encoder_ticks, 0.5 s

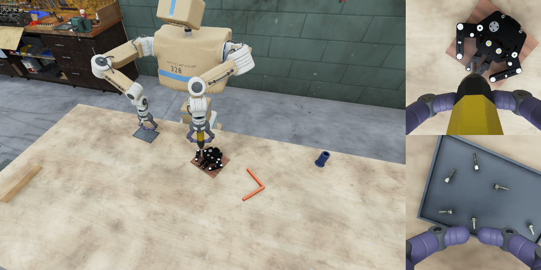R joints 95 25 -126 115 -57 -10 -102, 313 -215 20, 0 0 -100, 14 -99 0, 7, tips 0 -12 130, 0 11 131. L joints 115 12 -122 80 -67 26 82, 463 185 183, 2 0 -100, -26 96 -1, 28, tips 0 23 130, 0 -21 130. Torso joints 482. Base. Camera 1049 408 916, -64 -23 -73, -29 96 -5
3134,2330,615,3354,1401,1929,883,7,0,-12,130,0,11,131,3358,2190,661,2964,1287,2343,2986,28,0,23,130,0,-21,130,482,0,0,2048

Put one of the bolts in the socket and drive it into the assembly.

3134,2330,615,3355,1401,1928,883,6,0,-12,130,0,12,131,3335,2194,655,2962,1301,2323,2979,13,0,7,122,0,2,116,482,0,0,2048
